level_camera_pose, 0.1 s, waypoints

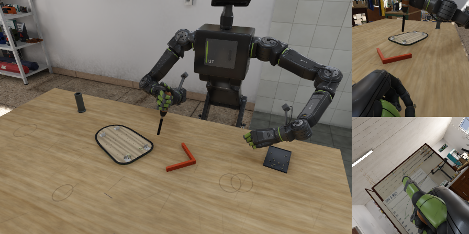R -14 453 818, 30 -13 -94, -90 -37 -24, 0, tips 66 95 80, 22 40 76, 5 33 69, -11 34 71, -29 48 76. L 328 666 861, -23 77 60, 97 12 21, 0, tips 18 -40 105, 19 -54 107, 7 -44 67, -10 -41 59, -21 -41 54. Base. Camera 728, 0 54 84, 100 0 0
R497613454530487406410463476000t500500500i500500500m500500500r500500500l500500500 L582666465477577560597512521000t500500500i500500500m500500500r500500500l500500500 B500500500

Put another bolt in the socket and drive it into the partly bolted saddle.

R509605464532483407410465476000t498500502i500500496m500502496r500501497l500500499 L566661470466557575594515531000t500499500i500502499r500500499
